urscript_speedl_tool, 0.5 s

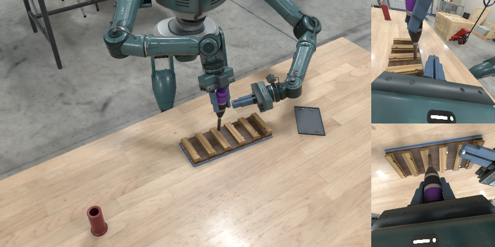R 124 803 908, 22 91 -34, 84 0 54, 36. L 182 855 980, -96 26 -13, -12 4 99, 2. Base. Camera 949, 0 70 72, 100 -1 0

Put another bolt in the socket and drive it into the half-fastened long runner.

speedl(in_tool([0.000, 0.001, 0.001, 0.00, 0.00, 0.00]), a=5) # right
rq_move(255) # right
speedl(in_tool([0.025, 0.001, 0.066, 0.02, 0.29, -0.06]), a=5) # left
rq_move(243) # left
set_base([0.000, 0.000, 0.000])
